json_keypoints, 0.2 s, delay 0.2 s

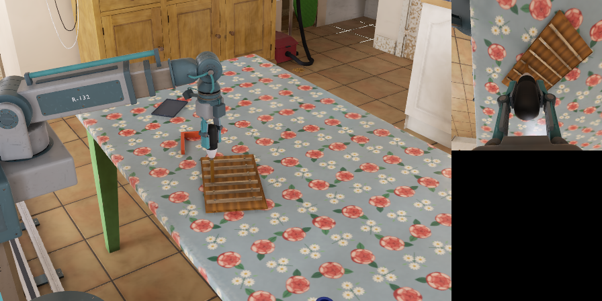R 536 -188 167, 0 0 -100, 96 28 0, 36. Base. Camera -124 -1386 914, 44 75 -50, 86 -52 -2
{"arm": {"points": [536.1, -187.5, 287.4, 509.6, -195.6, 167.3, 563.1, -179.8, 167.4]}, "base": [0.0, 0.0, 0.000]}

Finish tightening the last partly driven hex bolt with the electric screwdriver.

{"arm": {"points": [536.3, -187.5, 282.9, 516.9, -193.4, 162.9, 555.5, -182.0, 162.8]}}
